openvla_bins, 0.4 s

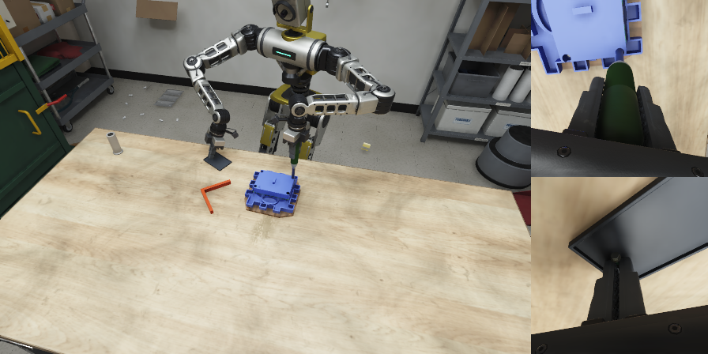R -256 -100 1463, -31 76 57, 42 65 -64, 3. L 113 -93 1198, 1 71 70, 59 -57 57, 30. Base. Camera 983, 0 -71 -71

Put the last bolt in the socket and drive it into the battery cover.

128 128 128 128 128 128 1 128 129 129 128 128 128 1 128 128 128
